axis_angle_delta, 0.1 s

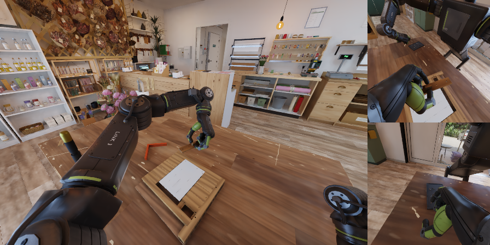R 369 -279 68, -4 -47 -88, -99 12 -1, 32, tips 15 15 109, 16 79 109, 6 43 74, -10 41 66, -21 40 59. L 436 242 239, -56 30 -77, 28 95 17, 8, tips 17 -30 107, 18 -62 109, 6 -45 63, -10 -43 56, -22 -42 51. Base. Head 35 29. Camera 98 52 558, 72 50 -48, 57 -82 0

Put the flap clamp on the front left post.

right position: 0.0 0.0 0.0; gripper: 3.1; thumb: 0.0 -0.1 0.0; index: 0.0 0.0 0.0; middle: 0.0 0.0 0.0; ring: 0.0 0.0 0.0; little: 0.0 0.0 0.0
left position: 0.6 0.2 -1.8; rotation: -0.18 -0.30 -0.94 9.3; gripper: 0.0; thumb: 0.0 -0.4 -0.2; index: 0.1 0.6 -0.3; middle: 0.0 0.0 0.0; ring: 0.0 0.0 0.0; little: 0.0 0.0 0.0
base: 0.0 0.0 0.0
